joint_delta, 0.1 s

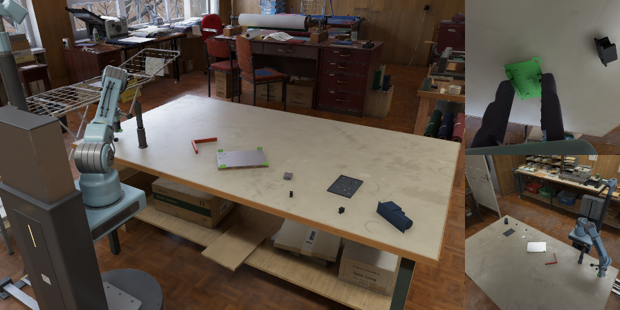R joints -29 56 27 74 -45 66 -77, 526 426 798, 1 0 -100, -87 -49 -1, 31. Torso joints 428. Base. Camera -699 -1091 1543, 76 48 -44, 53 -85 -2

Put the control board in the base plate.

R541473511524498507512490 T501 B500500500
